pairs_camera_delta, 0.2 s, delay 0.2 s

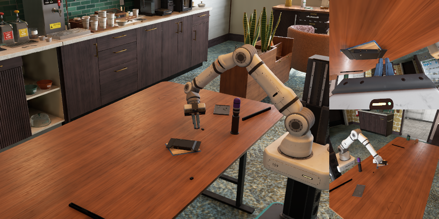R 168 88 1983, 9 90 -42, 100 -8 2, 6. Base. Camera 930, 0 -92 -39

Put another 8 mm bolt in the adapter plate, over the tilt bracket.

position x=-44 y=+38 z=-73 rotation rx=-13.7 ry=-0.9 rz=-2.8 grip=-6 | base forward=+0 left=+0 turn_left=+0.0
